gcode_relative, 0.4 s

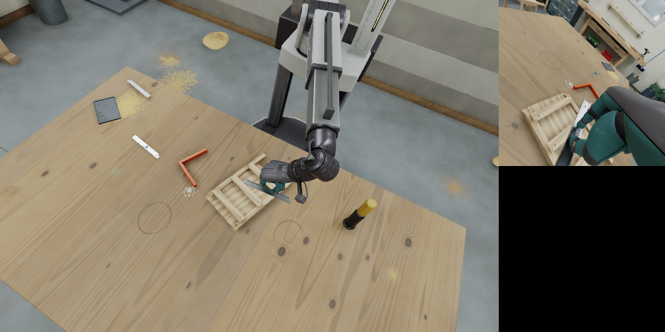R 713 137 183, 0 -1 -100, 9 -100 1, 0, tips 15 34 122, 16 62 122, 7 32 70, -8 29 64, -17 31 56. Base. Camera 1120 234 943, -50 -21 -84, -50 86 7

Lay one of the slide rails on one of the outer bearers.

G91 G1 X22.7 Y-62.7 Z-54.8 A0.1 B0.2 C-12.7 S0.0
